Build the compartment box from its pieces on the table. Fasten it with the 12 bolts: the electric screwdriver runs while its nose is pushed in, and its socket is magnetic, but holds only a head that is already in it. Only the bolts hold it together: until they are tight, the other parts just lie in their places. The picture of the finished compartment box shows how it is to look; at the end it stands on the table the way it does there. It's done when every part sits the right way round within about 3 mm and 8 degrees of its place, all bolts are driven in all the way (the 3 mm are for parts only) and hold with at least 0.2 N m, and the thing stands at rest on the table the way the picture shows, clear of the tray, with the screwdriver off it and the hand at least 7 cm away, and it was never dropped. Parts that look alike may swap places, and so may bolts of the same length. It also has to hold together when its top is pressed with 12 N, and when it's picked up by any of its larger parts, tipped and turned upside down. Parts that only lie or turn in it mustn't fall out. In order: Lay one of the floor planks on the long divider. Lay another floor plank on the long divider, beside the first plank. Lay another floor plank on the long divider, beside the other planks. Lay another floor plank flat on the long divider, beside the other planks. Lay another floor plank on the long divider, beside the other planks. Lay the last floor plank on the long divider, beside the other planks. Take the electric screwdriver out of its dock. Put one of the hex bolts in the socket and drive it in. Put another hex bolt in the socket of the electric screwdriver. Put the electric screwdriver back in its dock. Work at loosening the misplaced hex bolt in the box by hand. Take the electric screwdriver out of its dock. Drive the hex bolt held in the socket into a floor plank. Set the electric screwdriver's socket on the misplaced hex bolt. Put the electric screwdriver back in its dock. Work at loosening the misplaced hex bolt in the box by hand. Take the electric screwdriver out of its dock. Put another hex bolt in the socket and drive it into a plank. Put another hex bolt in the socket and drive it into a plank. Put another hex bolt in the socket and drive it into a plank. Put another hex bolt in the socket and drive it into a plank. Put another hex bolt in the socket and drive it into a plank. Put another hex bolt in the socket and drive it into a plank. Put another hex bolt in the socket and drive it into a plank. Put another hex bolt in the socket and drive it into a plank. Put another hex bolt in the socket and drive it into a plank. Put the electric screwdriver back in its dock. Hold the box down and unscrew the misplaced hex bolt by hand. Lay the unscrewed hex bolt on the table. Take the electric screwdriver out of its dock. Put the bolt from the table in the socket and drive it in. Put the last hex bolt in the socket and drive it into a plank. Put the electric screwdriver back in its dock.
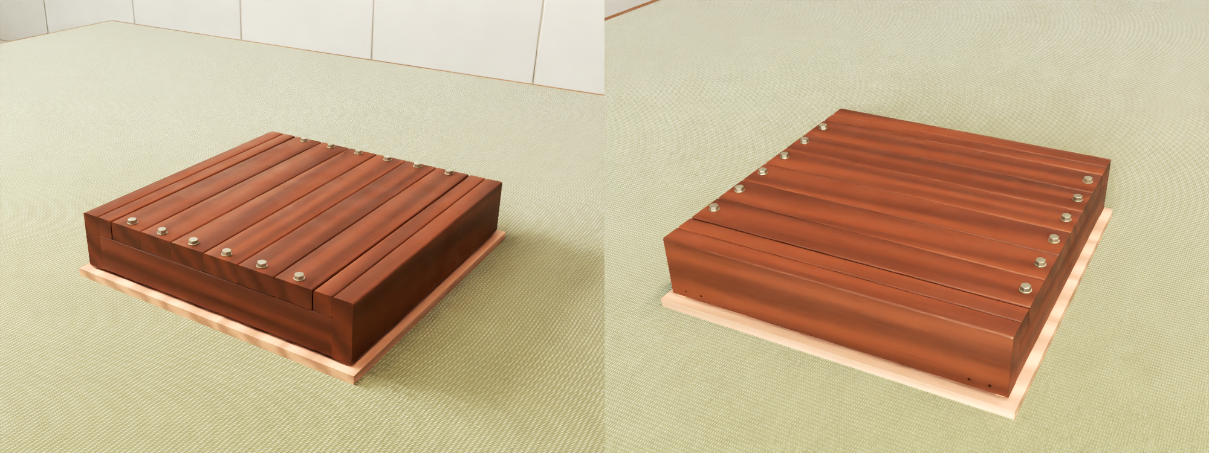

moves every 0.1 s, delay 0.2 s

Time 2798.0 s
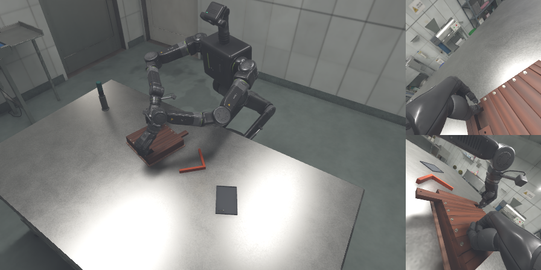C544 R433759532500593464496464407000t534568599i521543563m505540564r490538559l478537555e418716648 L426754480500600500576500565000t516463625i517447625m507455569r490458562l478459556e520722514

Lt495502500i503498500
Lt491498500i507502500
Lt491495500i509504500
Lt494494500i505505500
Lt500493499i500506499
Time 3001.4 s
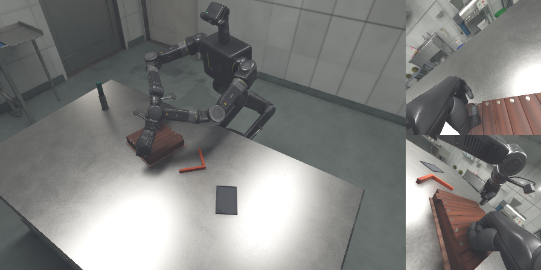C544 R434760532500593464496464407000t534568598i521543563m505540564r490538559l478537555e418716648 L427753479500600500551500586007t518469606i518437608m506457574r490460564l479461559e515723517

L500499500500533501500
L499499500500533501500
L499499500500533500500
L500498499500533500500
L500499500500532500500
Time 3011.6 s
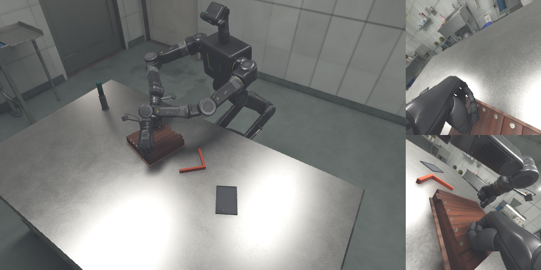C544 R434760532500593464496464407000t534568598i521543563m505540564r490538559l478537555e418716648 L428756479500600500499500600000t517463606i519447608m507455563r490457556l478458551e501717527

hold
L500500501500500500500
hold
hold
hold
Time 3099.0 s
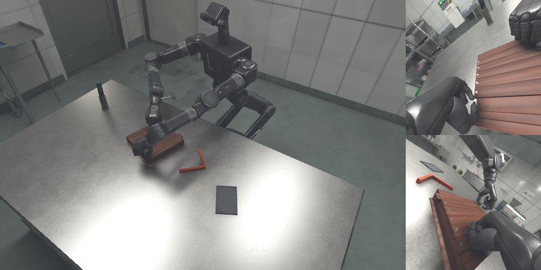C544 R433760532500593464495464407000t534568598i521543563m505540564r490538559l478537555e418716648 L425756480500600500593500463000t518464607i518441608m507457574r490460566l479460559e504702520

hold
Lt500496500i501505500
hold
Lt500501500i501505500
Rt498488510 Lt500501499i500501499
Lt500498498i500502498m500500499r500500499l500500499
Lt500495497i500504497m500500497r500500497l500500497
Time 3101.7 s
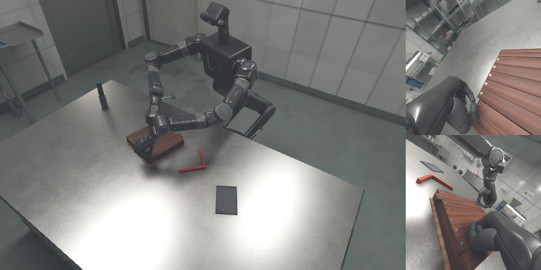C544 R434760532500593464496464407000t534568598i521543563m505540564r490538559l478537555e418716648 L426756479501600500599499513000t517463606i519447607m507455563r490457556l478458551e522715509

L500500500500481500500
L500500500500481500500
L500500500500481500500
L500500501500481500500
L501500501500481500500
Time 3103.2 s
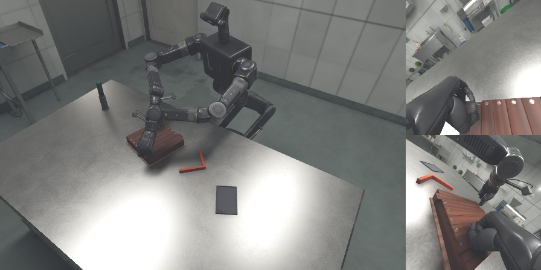C544 R434760532500593464496464407000t534568598i521543563m505540564r490538559l478537555e418716648 L428755479500600500537500593000t517463606i519447608m507455563r490457556l478458551e515716514

L500500501500481500500
L500500501500481500500
L500500501500481499500
L500500501500481499500
L500500500500481500500
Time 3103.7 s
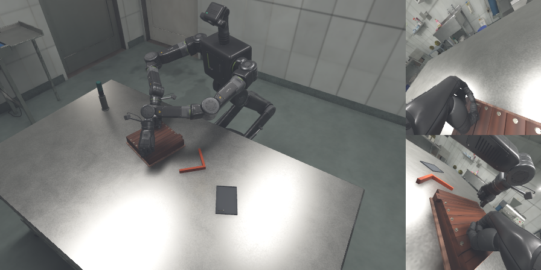C544 R434760532500593464496464407000t534568598i521543563m505540564r490538559l478537555e418716648 L428755479500600501503499600000t517463606i519447608m507455563r490457556l478458551e507714520

L500500500500482500500
L500500500500488500500
hold
hold
hold
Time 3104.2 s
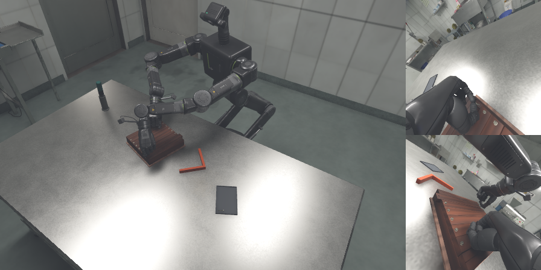C544 R433760532500593464495464407000t534568598i521543563m505540564r490538559l478537555e418716647 L428755480500600500475500597000t517463607i519447608m507455563r490457556l478458551e497709529

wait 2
L500499500
hold
L500498499
hold
L500498500
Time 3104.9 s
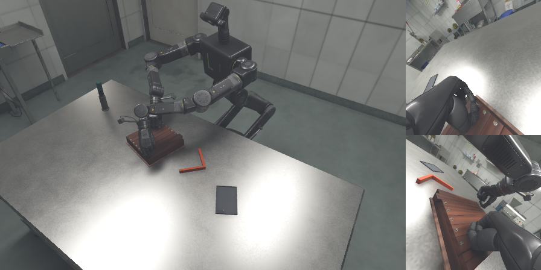C544 R433760532500593464495464407000t534568598i521543563m505540564r490538559l478537555e418716648 L428755480500600500475500597000t517463607i519447608m507455563r490457556l478458551e497709529

L501500500t501493496i501504498
hold
Lt501494497i501505498
hold
Lt501494497
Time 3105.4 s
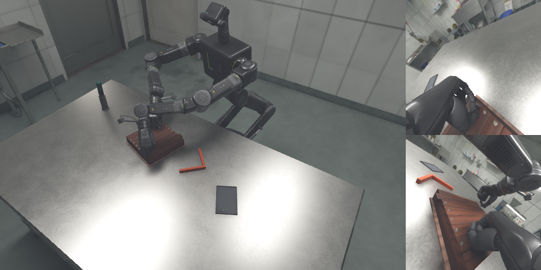C544 R433760532500593464495464407000t534568598i521543563m505540564r490538559l478537555e418716648 L428755480500600500476499597000t518460605i520450606m507455563r490457556l478458551e497709529

Lt501493497
Li501505497
L500499500500501500500t501494497r499500500
L500497499500504500500t500499499i499500499m500501504r500501503l500501501
L500496499500510500500t500506500i497493501m499500507r500501504l501502506
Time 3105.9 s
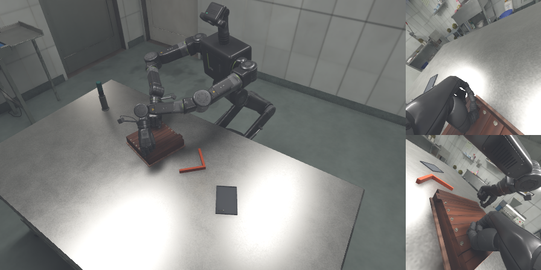C544 R433760532500593464496464407000t534568598i521543563m505540564r490538559l478537555e418716648 L428755480500600501476499597000t518460606i521450607m507455563r490457556l478458551e497709529

L500495499500517500500t500509501i497488501m499501510r500502508l501502505
L500496500500524500500t500508502i498489501r500501504l500501503
L500498500500530500500t500504501i498494501m500500504l500500502
Rt498488509 L500499500500533500500r500500502l500500502
L499499500500535501500t500500499
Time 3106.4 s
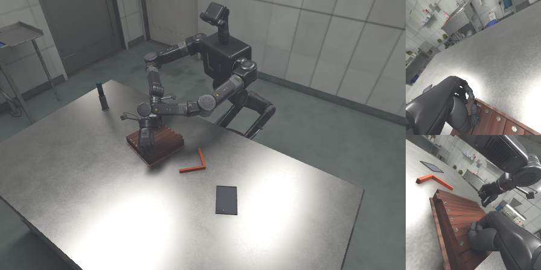C544 R433760532500593464495464407000t534568598i521543563m505540564r490538559l478537555e418716648 L428753479500600500498500600005t517468607i519439608m506457573r490459563l479461556e504712522

L499499500501535501500r500500502l500500502e527504481
Rt498488510 L499500500501535500500r500500502
L499499499500534500500
L499500500500534501500
L499499499500535501500
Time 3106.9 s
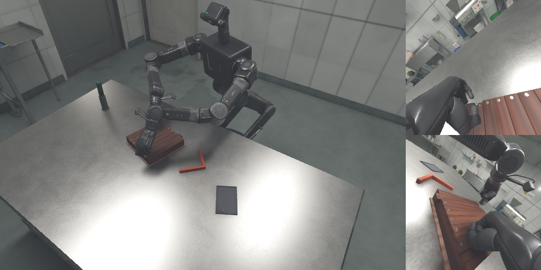C544 R433760532500593464495464407000t534568598i521543563m505540564r490538559l478537555e418716648 L427753479500600500556500583007t517468606i518437608m506456574r490459565l479461559e518716512

L499499500500535500500
L499498500500535500500
L499498500500535500500
L499498500500533501500
L499499500500531500500
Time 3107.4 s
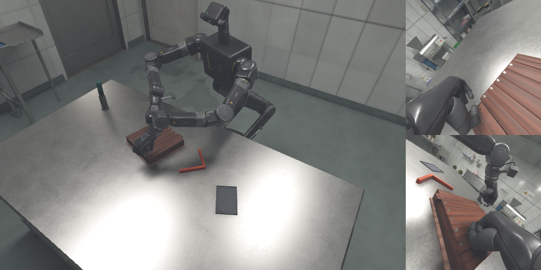C544 R433760532500593464496464407000t534568598i521543563m505540564r490538559l478537555e418716648 L426753479501600500594499534007t517468606i518437608m506456574r490460566l479461559e523716509

L500500500500527500500
L499499501500521500500
L500500501500513500500
L500499500500506500500
hold
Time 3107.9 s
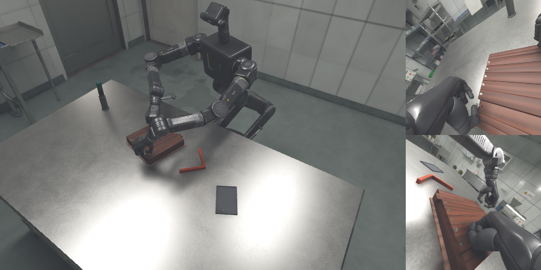C544 R433760532500593464496464407000t534568598i521543563m505540564r490538559l478537555e418716648 L425753479500600500599500488007t517468606i518437608m506456574r490460566l479461559e515712512

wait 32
Rt498488509
hold
hold
hold
hold
hold
hold
L500500501500501500500t500499500i500502499
L500501500500505500500
L499503500499509500500t500497499i500504498m500500499r500500499l500500499
L498504500499510500500t501494498i501505498m500500497r500500497l501500497
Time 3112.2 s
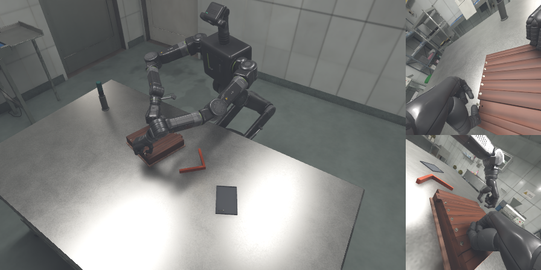C544 R433760532500593464496464407000t534568598i521543563m505540564r490538559l478537555e418716648 L425753479500600500598500479006t517468606i518438608m506456574r490460566l479461559e514710513

L499504500500509500500t501493497i501506497m500500497
L500503501500507500500m500500497r500500497l501499497e472471522
Rt498488510 L501503503500505500500t500497499i500503499m500500497r500500497l500500498
L501503503i500502500m500500497r500500497l500500498e501503499
L502504500t499505503i499496503m500500503r500500502l500500502
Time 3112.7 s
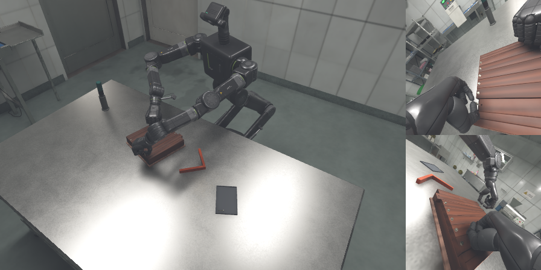C544 R433760532500593464496464407000t534568598i521543563m505540564r490538559l478537555e418716648 L425754479500600500594500466000t518462604i519444605m506457571r490460563l479461557e503701520

Lt499505503m500500503l500501503
hold
Rt498489510 Lt500503503m500500502r500500502l500500502
Lt500503503m500500502r500500502l500500502
Lt500504503m500500502r500500502
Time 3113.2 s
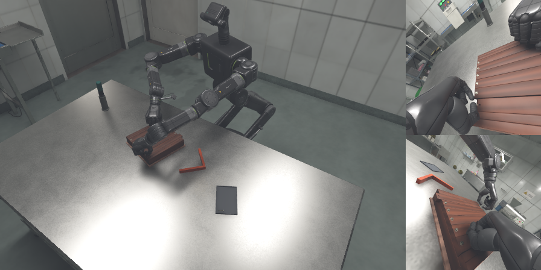C544 R433760532500593464496464407000t534568598i521543563m505540564r490538559l478537555e418716648 L425755480500600499593500463000t518463605i518441607m506457571r490460564l479461558e504702520

Lm500500502
hold
Rt498488509
Lt500504502
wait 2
L500501500t500500501
Lt500498499
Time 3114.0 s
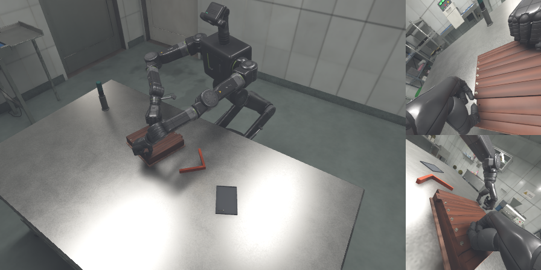C544 R433760532500593464496464407000t534568598i521543563m505540564r490538559l478537555e418716648 L425756480500600499593500463003t517466607i518441608m506457574r490460566l479461559e503702520

hold
Lt500498499
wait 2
Le502503498
L501500500
hold
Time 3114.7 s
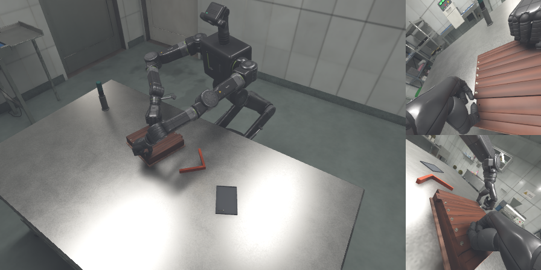C544 R433760532500593464496464407000t534568598i521543563m505540564r490538559l478537555e418716648 L425756480500600500593500463001t517465607i518441608m506457574r490460566l479461559e504702520

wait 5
Rt498487510
Li500501500
Lt500497500i501505500
Lt500496500
Li500505500
Lt500502500
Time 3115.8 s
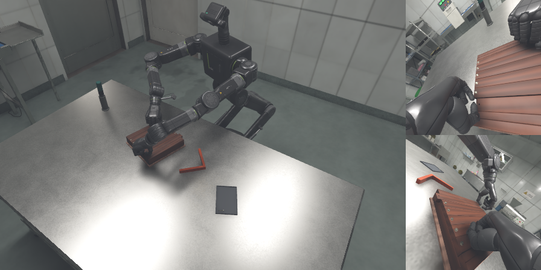C544 R433760532500593464496464407000t534568598i521543563m505540564r490538559l478537555e418716648 L425756480500600500593500463000t517463607i519444608m506457574r490460566l479461559e505703519

L500500500t500500498i500502498m500500499r500500499
Lt501498497i501503497m500500497r500500497l500499498
Ll501500497
Lt500496499i500503499m500500497r500500497l501500497
Li500503499m500500497r500500497l500500498
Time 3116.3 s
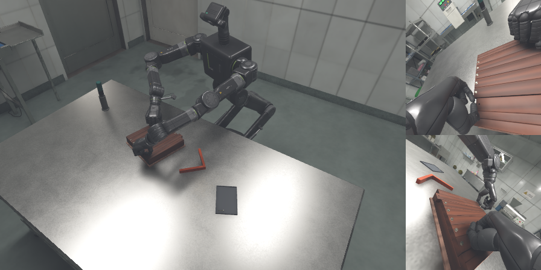C544 R433760532500593464496464407000t534568598i521543563m505540564r490538559l478537555e418716648 L425756480500600500593500463000t518463605i519446607m506457572r490460564l479461558e504703519

Lr500499498
Lm500499498r500499498l500499499
Li501504498l500499499
Lm500500499
hold
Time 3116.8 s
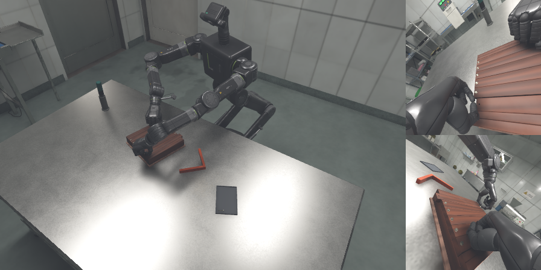C544 R433760532500593464496464407000t534568598i521543563m505540564r490538559l478537555e418716648 L425756480500600500593500463000t517462606i519446608m507456569r490459561l479460556e504703519

hold
L500500500499498499500
L499500499500492499500
L500499498500486500500
L500499499500482501500
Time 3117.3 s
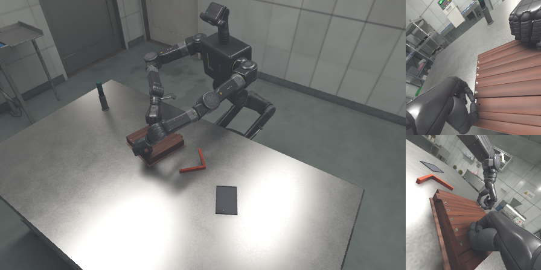C544 R433760532500593464496464407000t534568598i521543563m505540564r490538559l478537555e418716648 L425756480500600499593499464000t517462606i519447608m507456568r490459560l479460555e505704519

L500499500500481500500
Rt499487510 L500499500500481500500
L500499501500481501500
L500499501500481501500
L500499500501481500500t501497499
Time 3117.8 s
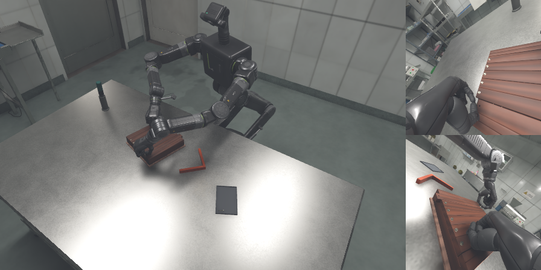C544 R433760532500593464495464407000t534568598i521543563m505540564r490538559l478537555e418716648 L425756479501600499600499493000t517463606i519447608m507456568r490459560l479460555e518713511

L500500500501481500500
L500500500500481500500
Rt498487510 L500500501500481500500
L500500501500481500500
L500500500500481500500
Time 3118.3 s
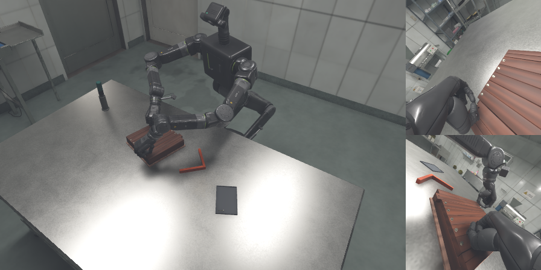C544 R433760532500593464496464407000t534568598i521543563m505540564r490538559l478537555e418716648 L426756479500600500595500530000t517463606i519447608m507456568r490459560l479460555e523716509

L499500500500481499500
L499500501500481499500
L499500501500481500500i500503497
L499499501500481500500
L500499500500481500500
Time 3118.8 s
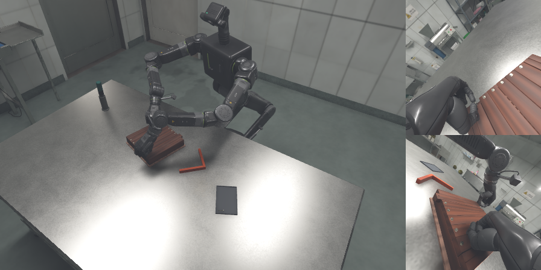C544 R433760532500593464496464407000t534568598i521543563m505540564r490538559l478537555e418716648 L426756479500600500580500560000t517463606i519447608m507456568r490459560l479460555e522717510

L499499500500480499500e489496505
L499500500500481499500
L499499500500481500500
L499499501500481500500
L499499500500481499500
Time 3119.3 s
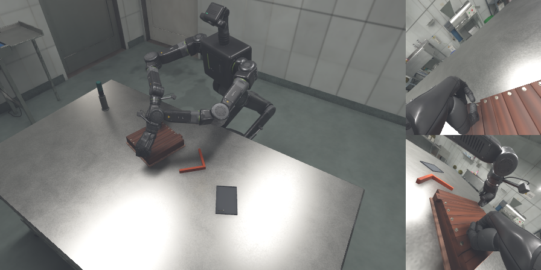C544 R433760532500593464495464407000t534568598i521543563m505540564r490538559l478537555e418716648 L427756479500600500555500583000t517463606i519447608m507456568r490459560l479460555e518717512

L499499500500481499500
L499499500500481499500i501504497
L500499500500480499500
L501499500500480500500t500496499i501503498
L501499501500481500500
